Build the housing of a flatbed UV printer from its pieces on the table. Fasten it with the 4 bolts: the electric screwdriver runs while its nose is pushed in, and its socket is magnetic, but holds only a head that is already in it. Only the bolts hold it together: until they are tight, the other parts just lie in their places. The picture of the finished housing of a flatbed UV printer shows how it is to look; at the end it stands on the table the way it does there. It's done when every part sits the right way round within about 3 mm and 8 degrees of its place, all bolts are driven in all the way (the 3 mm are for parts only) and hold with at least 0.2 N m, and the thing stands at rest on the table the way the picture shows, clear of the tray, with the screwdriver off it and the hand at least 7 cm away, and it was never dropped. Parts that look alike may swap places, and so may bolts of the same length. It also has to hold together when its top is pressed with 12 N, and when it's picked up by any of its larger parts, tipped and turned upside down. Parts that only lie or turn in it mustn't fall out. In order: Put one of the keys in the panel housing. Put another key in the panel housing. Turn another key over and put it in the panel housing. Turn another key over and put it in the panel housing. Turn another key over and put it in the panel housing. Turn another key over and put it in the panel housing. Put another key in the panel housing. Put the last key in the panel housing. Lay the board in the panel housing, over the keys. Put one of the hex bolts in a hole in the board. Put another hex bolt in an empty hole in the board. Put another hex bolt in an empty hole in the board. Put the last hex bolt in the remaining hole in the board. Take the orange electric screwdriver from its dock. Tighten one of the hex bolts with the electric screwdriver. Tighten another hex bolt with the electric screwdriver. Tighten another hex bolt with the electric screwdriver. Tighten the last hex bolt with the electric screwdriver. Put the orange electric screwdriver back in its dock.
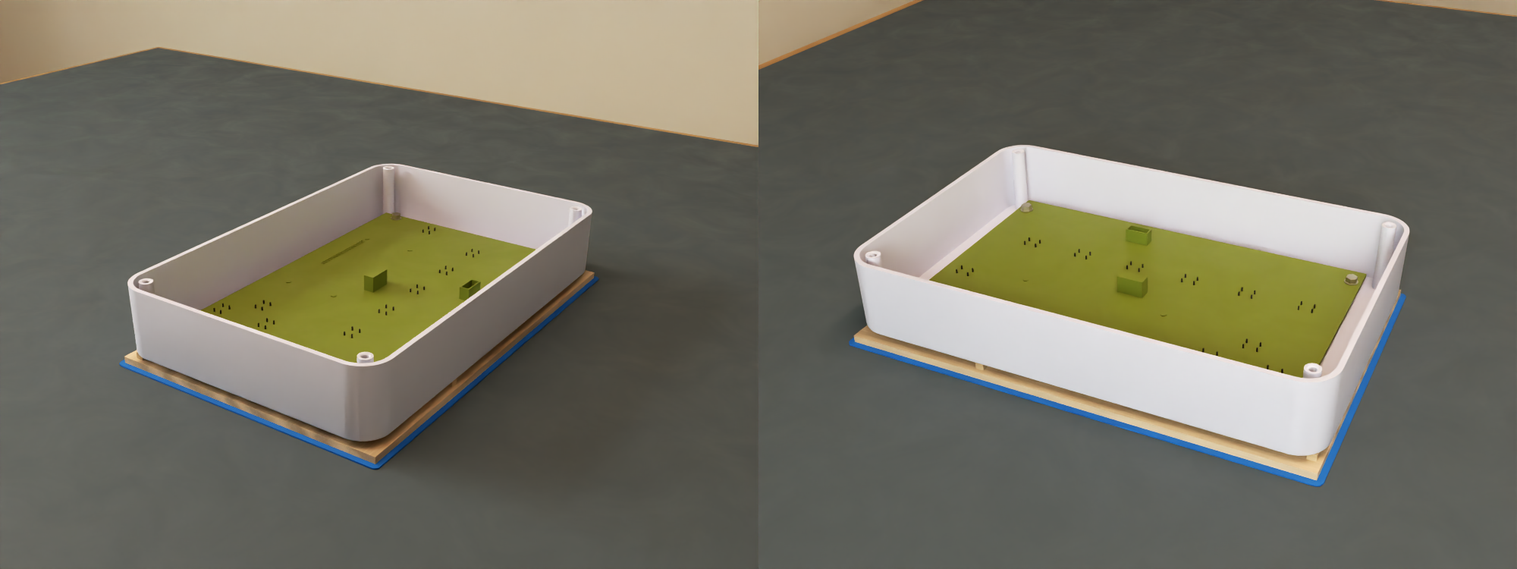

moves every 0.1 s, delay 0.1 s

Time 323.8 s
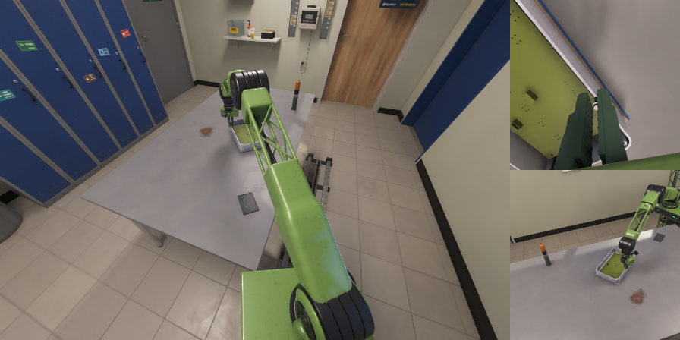C545 R460661513500600498400500497008e495559412 E496546

R503503537511483502500
R503507535510484502500
R502521528508487502500
R501535520506490502500
R501531512504494502500
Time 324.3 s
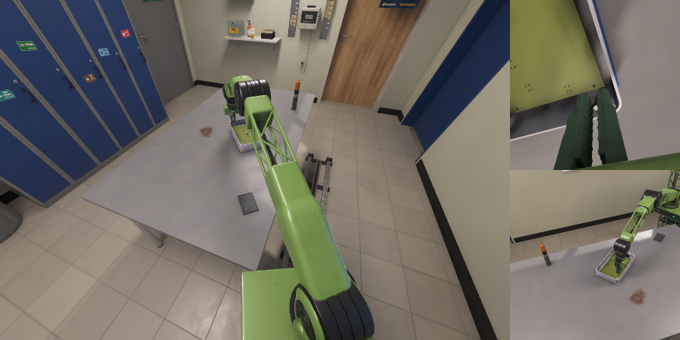C545 R462665532496599515405501470008e497569417 E496546

R502517505
R501506501
R500504500
hold
hold
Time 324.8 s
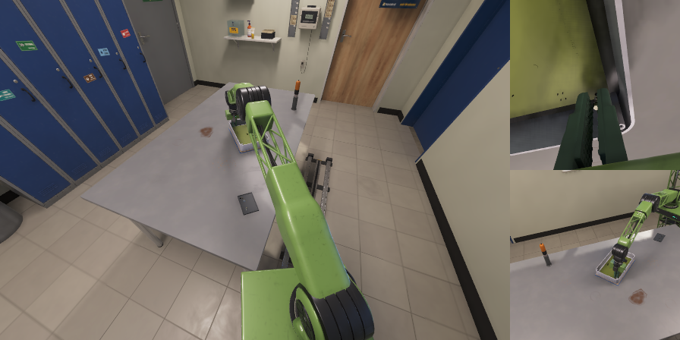C545 R462675535494598518406500465008e498574419 E496546

hold
R500501500
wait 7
R500501500
R499503500
R499504500
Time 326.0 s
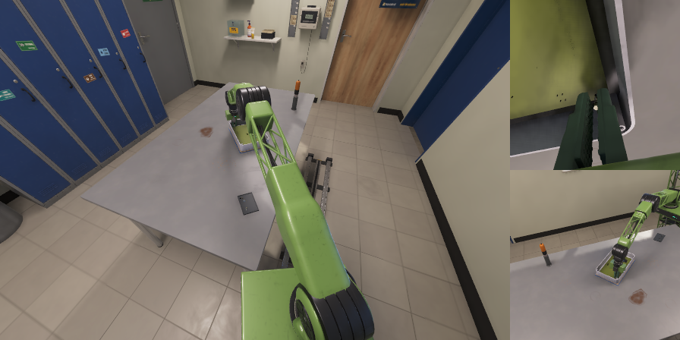C545 R462675535494598518406500465008e498574419 E496546

R500503500
hold
R500501500
hold
hold
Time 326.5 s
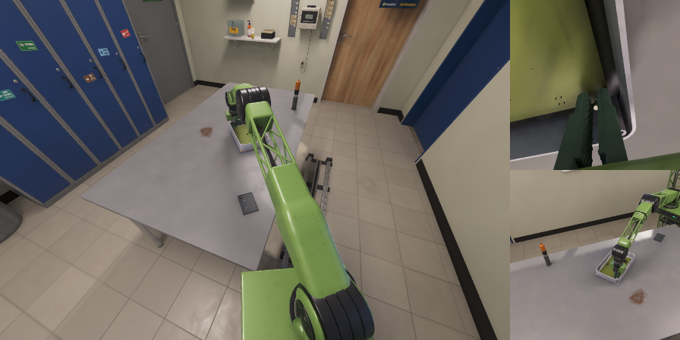C545 R462676535494598518406500465008e498575419 E496546

R501500500
hold
R500501500
R500501501
R500501501
R500501500
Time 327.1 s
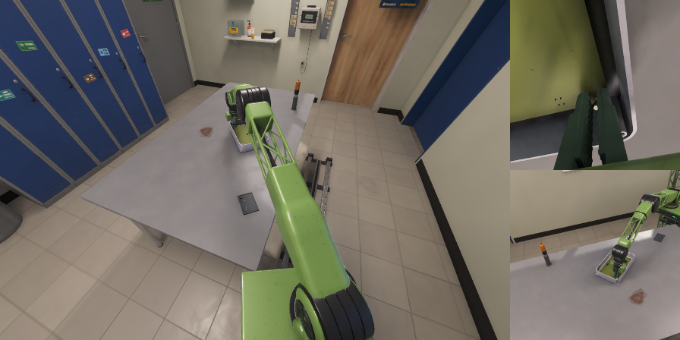C545 R462677535494598518406500465008e498575419 E496546

R500502499
hold
R500502500
hold
hold
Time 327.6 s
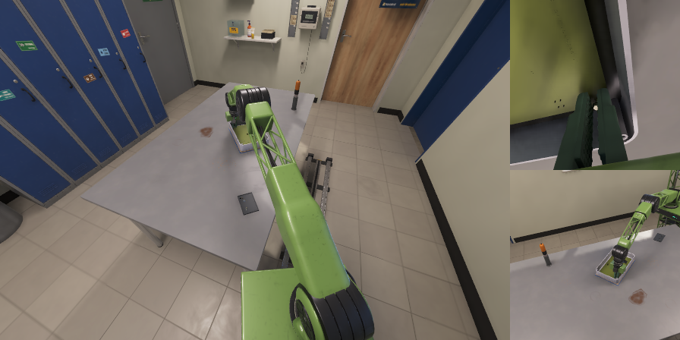C545 R462677535494598518406500465008e498575419 E496546

R499500500
R499501500
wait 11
R500500500
R500500500500500500514
R500500500500500500507
hold
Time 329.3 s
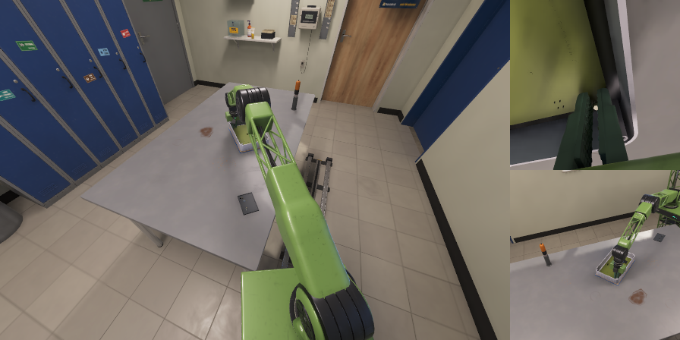C545 R462678535494598518406501465014e498576419 E496546

hold
hold
hold
hold
hold
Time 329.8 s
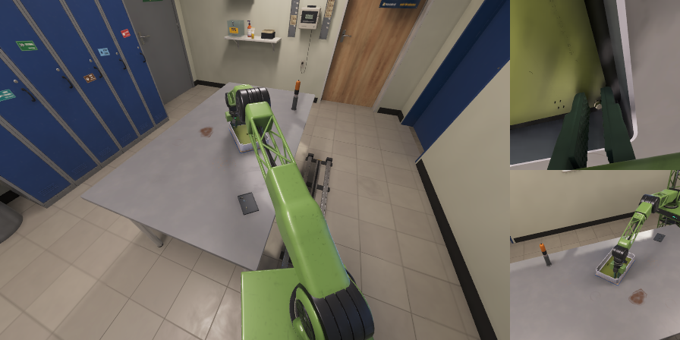C545 R462678535494598518406501465015e498576419 E496546

hold
hold
hold
hold
hold
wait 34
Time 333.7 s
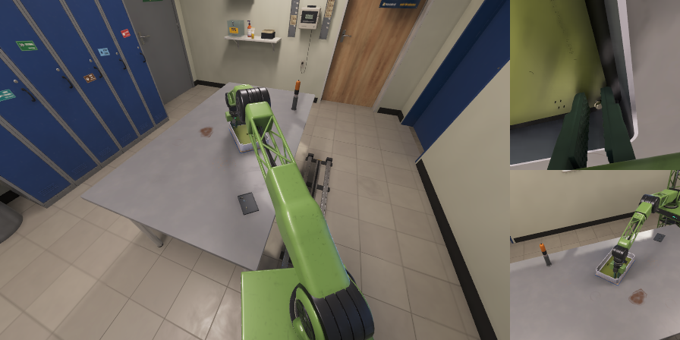C545 R462678535494598518406501465015e498576419 E496546

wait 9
R500499500
R500498501
R500494501
R500488500
R500475500
R500465500
